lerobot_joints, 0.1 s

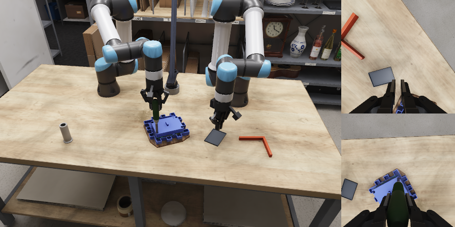R joints 31 14 92 108 91 33, 497 -9 231, 4 1 -100, -3 -100 -1, 30. L joints -1 2 114 116 90 49, 530 290 173, -1 0 -100, 76 -65 -1, 11. Camera 1449 198 917, -79 -11 -60, -14 99 0
{"right_j1.pos": 30.7, "right_j2.pos": 13.8, "right_j3.pos": 92.3, "right_j4.pos": 108.0, "right_j5.pos": 90.7, "right_j6.pos": 32.7, "right_grip.pos": 36, "left_j1.pos": -0.6, "left_j2.pos": 2.3, "left_j3.pos": 114.0, "left_j4.pos": 116.2, "left_j5.pos": 90.1, "left_j6.pos": 49.0, "left_grip.pos": 13}

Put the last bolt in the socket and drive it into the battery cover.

{"right_j1.pos": 30.8, "right_j2.pos": 14.0, "right_j3.pos": 92.9, "right_j4.pos": 108.8, "right_j5.pos": 90.9, "right_j6.pos": 32.7, "right_grip.pos": 12, "left_j1.pos": -0.6, "left_j2.pos": 2.3, "left_j3.pos": 114.0, "left_j4.pos": 116.2, "left_j5.pos": 90.1, "left_j6.pos": 49.1, "left_grip.pos": 13}
